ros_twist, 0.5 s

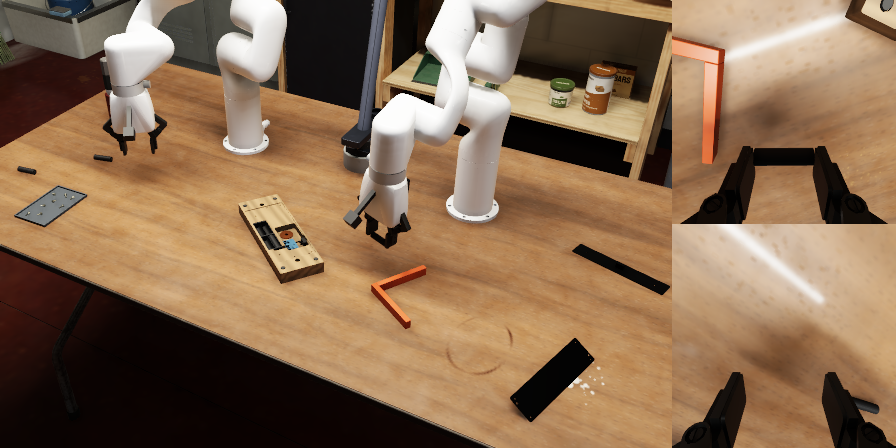R 328 -465 95, 0 0 -100, 58 -82 0, 62. L 359 229 92, -6 -7 -100, -31 -95 8, 48. Camera 1548 772 1049, -71 -39 -58, -48 88 0

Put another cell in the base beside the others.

right_twist: {linear: {x: -0.031, y: -0.215, z: -0.024}, angular: {x: 0.01, y: -0.01, z: -0.67}}
right_gripper: {position: 0.063}
left_twist: {linear: {x: 0.029, y: -0.235, z: -0.001}, angular: {x: -0.06, y: 0.01, z: -0.34}}
left_gripper: {position: 0.042}
